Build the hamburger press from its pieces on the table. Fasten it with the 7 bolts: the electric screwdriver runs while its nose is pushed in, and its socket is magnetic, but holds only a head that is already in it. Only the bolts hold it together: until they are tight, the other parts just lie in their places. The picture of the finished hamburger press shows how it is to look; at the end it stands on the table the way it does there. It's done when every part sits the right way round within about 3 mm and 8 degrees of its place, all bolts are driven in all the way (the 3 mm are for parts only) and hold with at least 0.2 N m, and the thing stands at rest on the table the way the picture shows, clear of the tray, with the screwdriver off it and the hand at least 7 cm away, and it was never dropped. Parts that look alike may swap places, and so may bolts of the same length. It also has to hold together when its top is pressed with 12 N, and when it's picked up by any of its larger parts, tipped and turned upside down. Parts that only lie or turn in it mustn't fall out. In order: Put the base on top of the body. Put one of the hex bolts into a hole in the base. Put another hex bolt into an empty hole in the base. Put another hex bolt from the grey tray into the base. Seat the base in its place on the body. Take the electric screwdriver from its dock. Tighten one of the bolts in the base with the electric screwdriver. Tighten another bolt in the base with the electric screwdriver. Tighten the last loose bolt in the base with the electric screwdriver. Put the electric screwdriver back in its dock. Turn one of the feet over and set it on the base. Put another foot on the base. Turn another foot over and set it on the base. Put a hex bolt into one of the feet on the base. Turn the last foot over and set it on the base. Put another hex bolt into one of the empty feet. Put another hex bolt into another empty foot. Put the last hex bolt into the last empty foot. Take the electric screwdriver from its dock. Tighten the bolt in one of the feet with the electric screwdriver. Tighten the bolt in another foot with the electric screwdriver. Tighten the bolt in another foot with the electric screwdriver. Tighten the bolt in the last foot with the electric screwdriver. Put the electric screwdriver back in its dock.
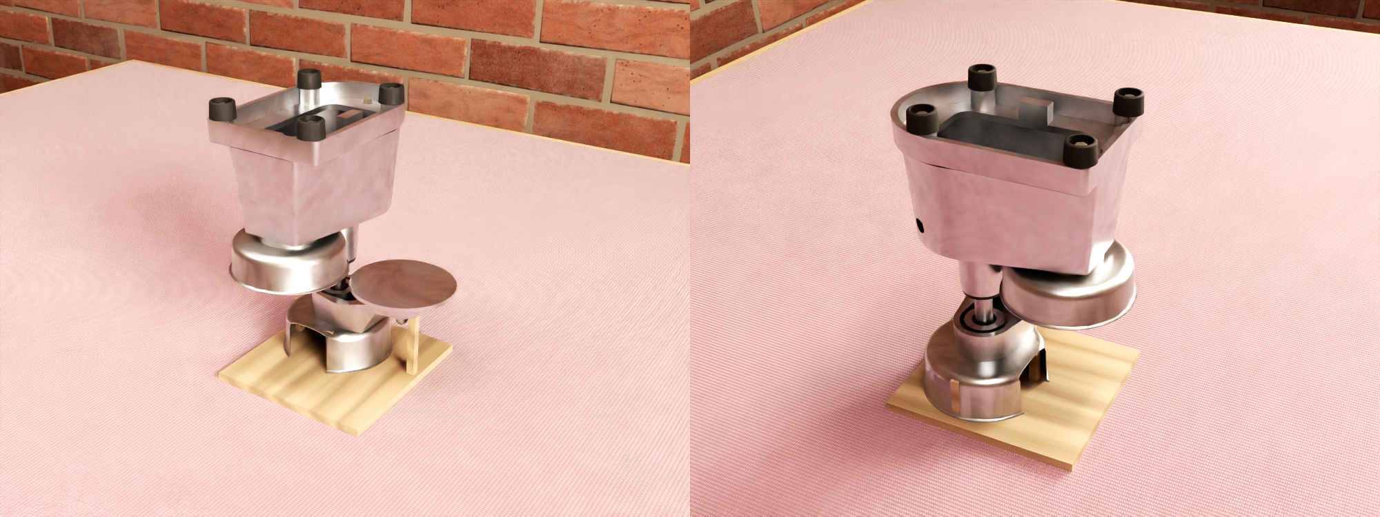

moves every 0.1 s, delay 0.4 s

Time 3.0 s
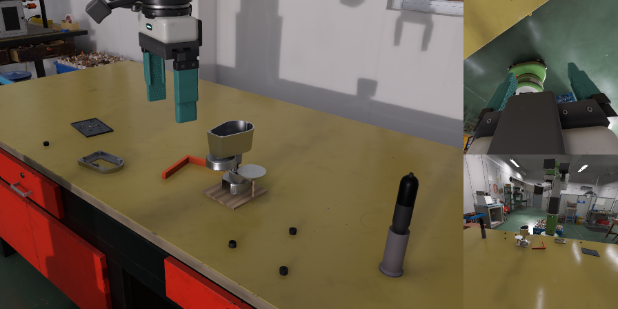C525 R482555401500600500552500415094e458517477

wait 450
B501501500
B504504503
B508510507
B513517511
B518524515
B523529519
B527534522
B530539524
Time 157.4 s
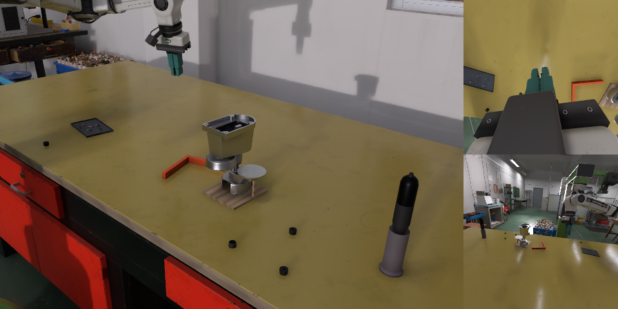C525 R464592588505599515592501461006e388543617

R524493456490500504500
R523495454491500503500e536504480
R523494453491500503500
R523493453491500503500
R523494454491500504500
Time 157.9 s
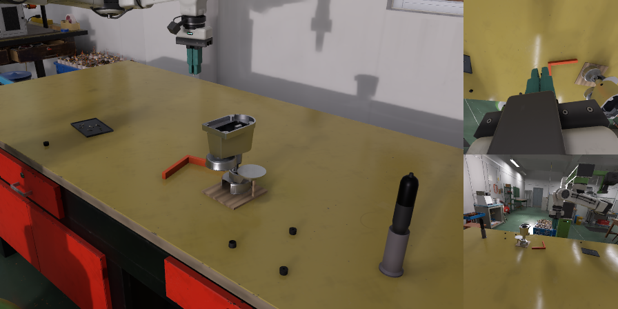C525 R479586565498600498592501461006e410540609

R522496454491500504500e530502473
R520497453490500503500
R517499452490500503500
R515503451491500503500
R513505451491500503500
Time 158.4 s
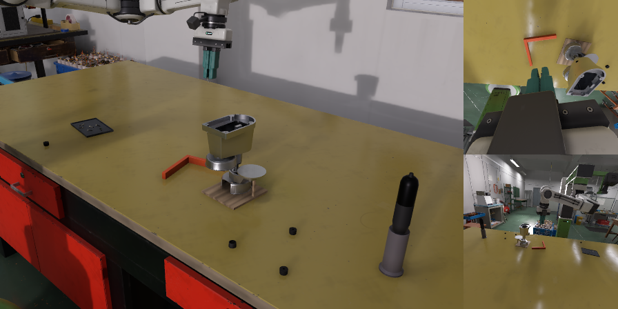C525 R491583541491598482592501461006e428542595

R510508451490500504500e518510472
R507512451490500504500
R504515451491500503500
R502516452491500503500
R502517459492500503500
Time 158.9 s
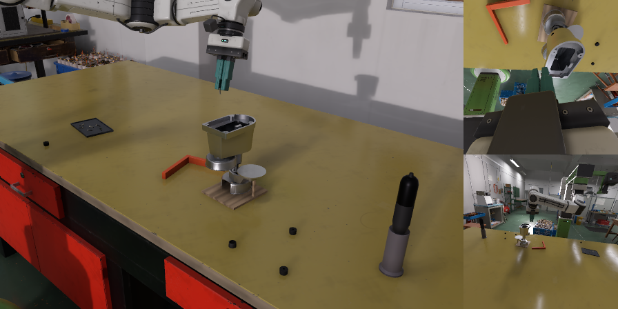C525 R498585515484592465592501460006e440546579

R501519473495499502500
R499517487
R499509496499500500500
hold
hold
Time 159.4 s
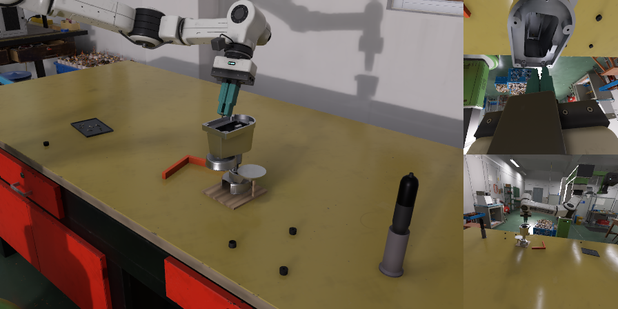C525 R500594493479586453592501460006e444555566

hold
hold
hold
hold
R500500500
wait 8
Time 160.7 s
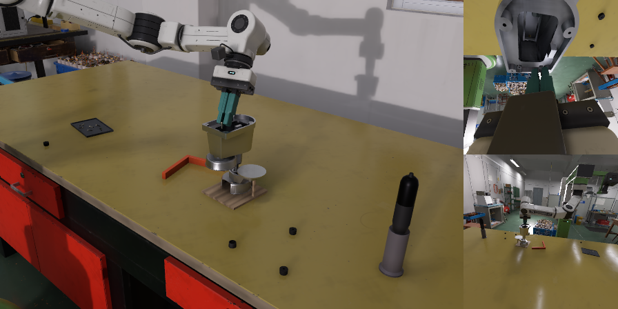C525 R500596492479585452592501460006e444556565

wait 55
R500501500
R500504499
R500506499
R500506500
R500504501
R499503500
hold
R500501500
R500501500
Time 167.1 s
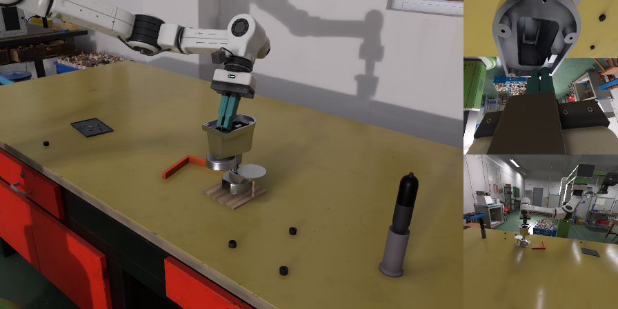C525 R500599492479585452592501460006e444558565

R500502500
hold
hold
hold
hold
hold
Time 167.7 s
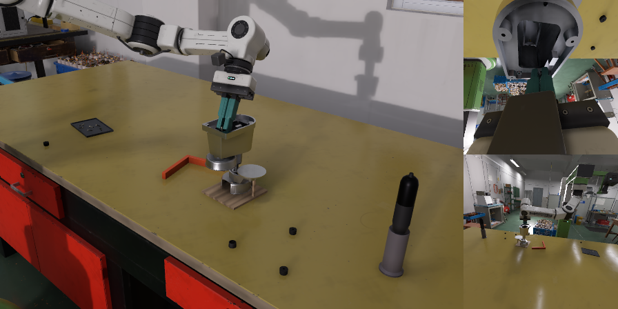C525 R500599492479585452592500460006e443558565

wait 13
R500501499
R500500499
R500499499
R500498500
Re500496502
R500499500
R500500500
R500501500
R500501500
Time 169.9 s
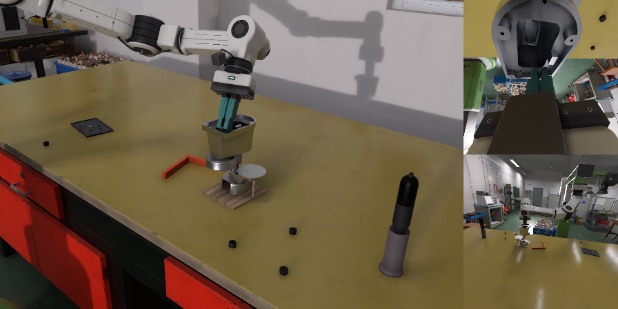C525 R500599492479585452592501460006e444557565

R500502500
hold
hold
hold
hold
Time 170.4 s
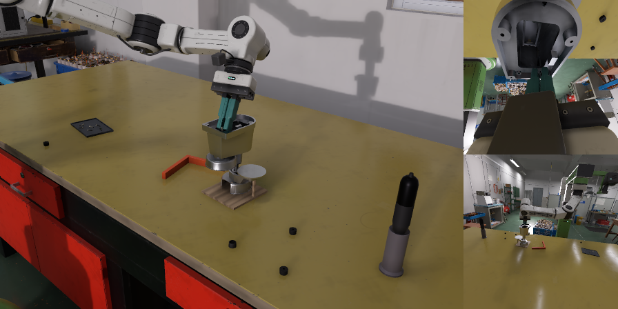C525 R500599492479585452592500460006e444557565

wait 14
R500501500
R500499500
R500498500
R500498499
hold
hold
R500500500
R500501500
R500502500
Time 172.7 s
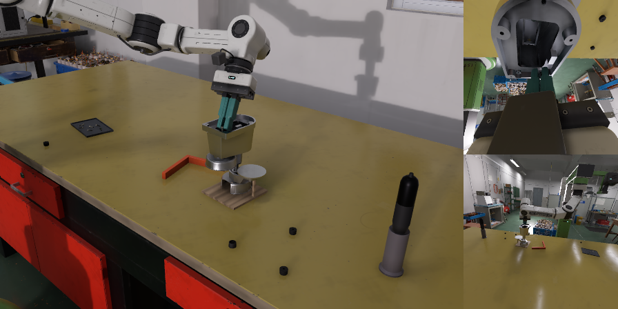C525 R500599491479585452592501460006e444557565

hold
R500501500
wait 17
R499498500
R499494500
R500492501
R500493501
R500495501
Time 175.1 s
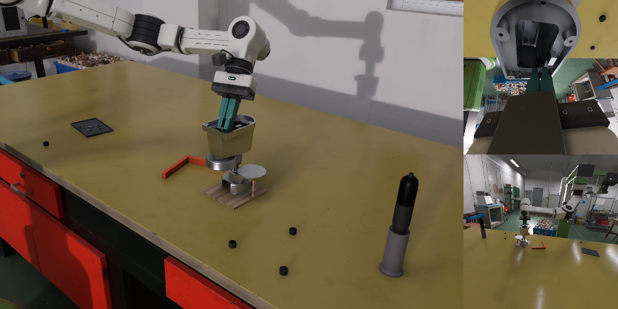C525 R500599491479585452592501460006e444557565

hold
hold
hold
hold
hold
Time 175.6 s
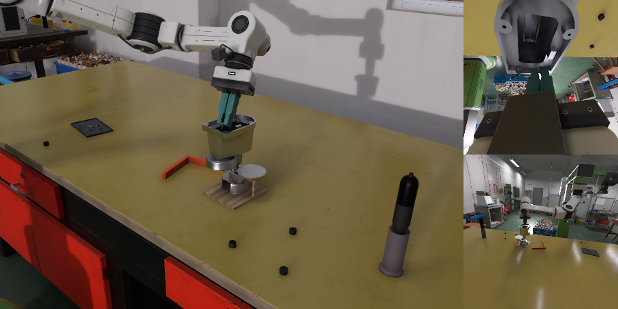C525 R500597492479585452592501460006e444556565

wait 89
R500502499
R499504498
R499505498
R499505500
R499504500
R499502500
R500501500
R500502500
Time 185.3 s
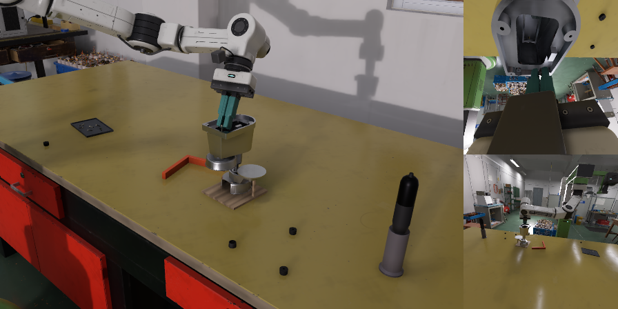C525 R500599491479585452592501460006e444557565

hold
R499501499
R500501500
R500501500
hold
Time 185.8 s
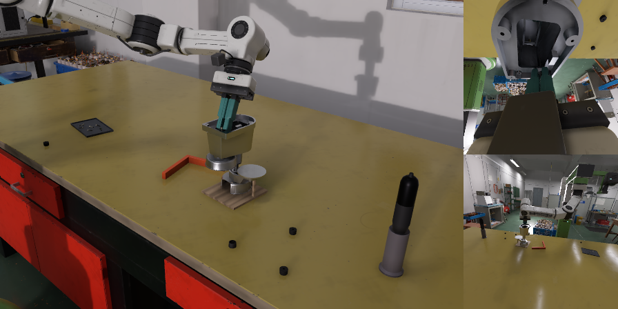C525 R499600491479585452592501460006e443558565

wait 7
R500500500500500500514
R500500500500500500505
hold
hold
hold
hold
hold
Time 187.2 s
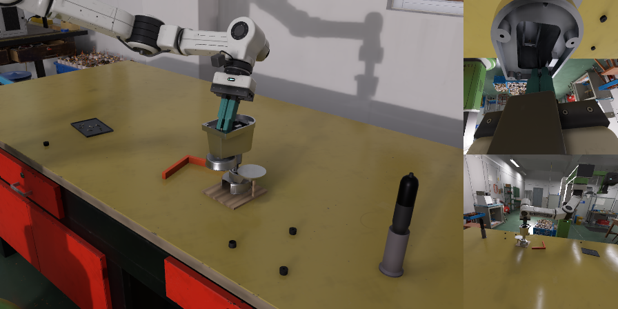C525 R500600491479585452592500460006e443558565

hold
hold
hold
hold
hold
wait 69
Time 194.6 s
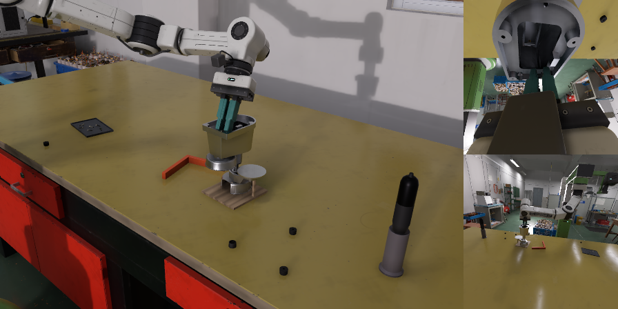C525 R500600491479585452592501460011e443558565

hold
hold
hold
hold
hold
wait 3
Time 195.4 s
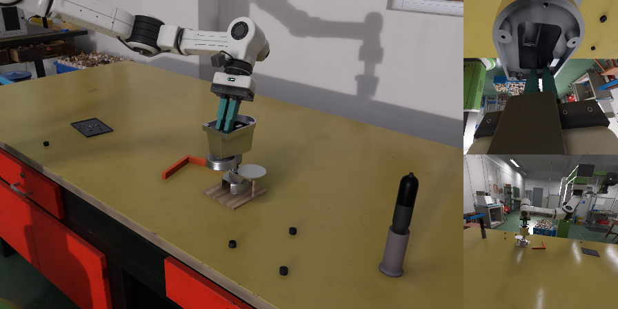C525 R500600491479585452592501460011e443558565

hold
hold
hold
hold
hold
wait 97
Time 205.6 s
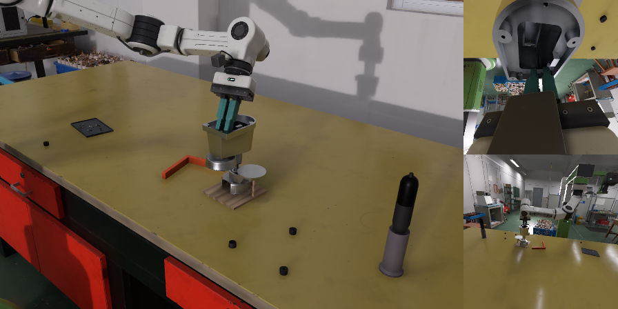C525 R500600491479585452592501460011e443558565

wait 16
R499493500
R499483501500500499500
R495480512502503498500
R488485528506506496500e494487523
R482490541509508495500
R480493546510510495500
R479495547510510495500
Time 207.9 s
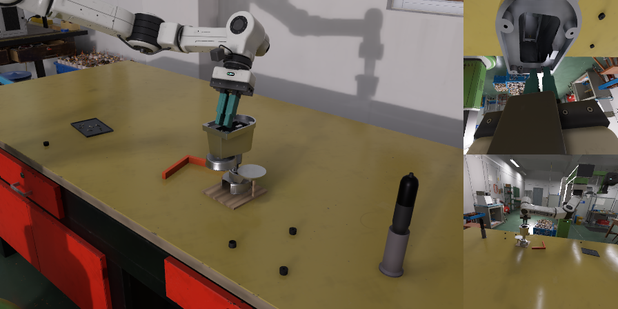C525 R499595493479586453591500459011e443556567

R479494548510510494500e481488533
R479494548510510494500
R480494547509510494500
R480495546509510494500
R480495545509510494500e474487529
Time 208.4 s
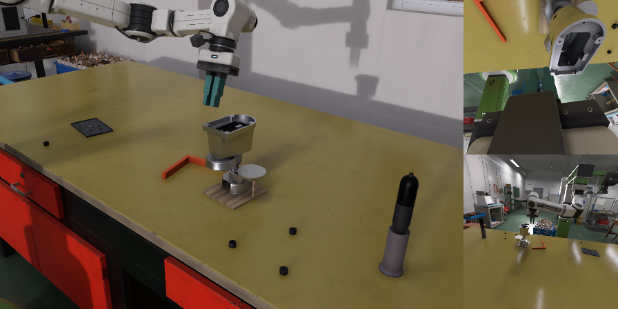C525 R489591517483594472583498444011e435550584

R477497544508510494500
R474501543507510494500e465483531
R471505541506511495500e461482531
R468508540504511496500
R467512537503510497500e454501523
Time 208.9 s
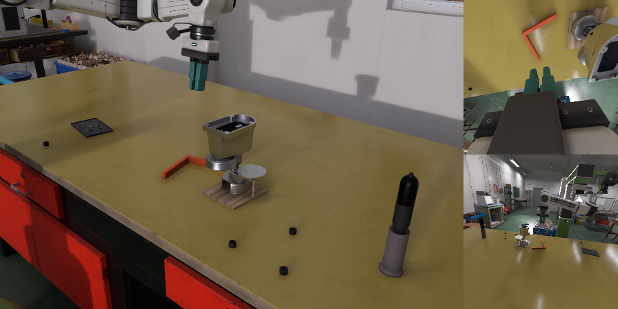C525 R478589541491599490571499430011e421545600

R466515533502510498500
R465516530502510498500
R464516530502510498500e450504514
R463515531502510497500
R462515531503510495500
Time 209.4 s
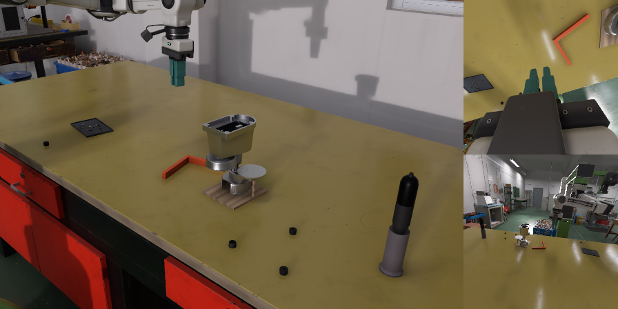C525 R461594562498600498557499418011e398542614

R461515529504509492500
R462514528504509489500
R462515527505510487500
R462517525505510485500
R461518521505510483500
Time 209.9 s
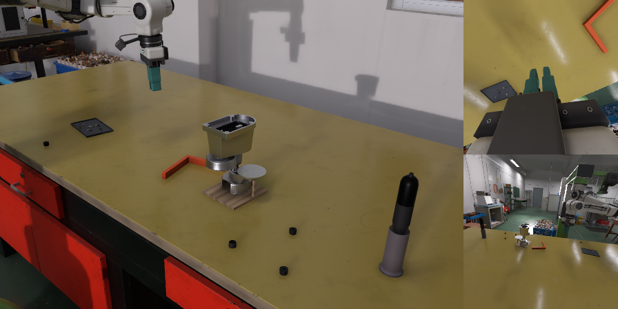C525 R441603578507600502541499409011e367545619

R459519518504510482500
R457521515504509482500
R456523512503509482500e423490439
R460522509502509484500
R467519507502507486500
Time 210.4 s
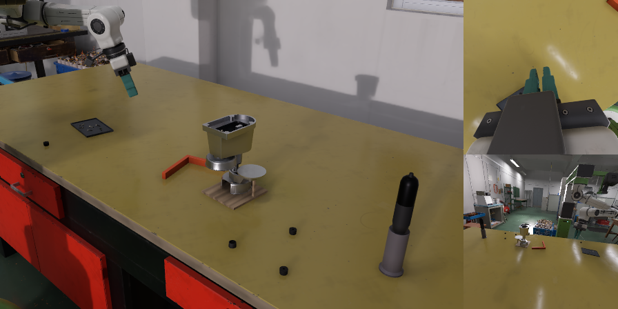C525 R421612590536593506523498403011e319549605

R474516505501506488500
R475514505501505490500e484485483
R477514506502505491500e483505471
R478514505502504492500e481530452
R480513504502504492500e484544440
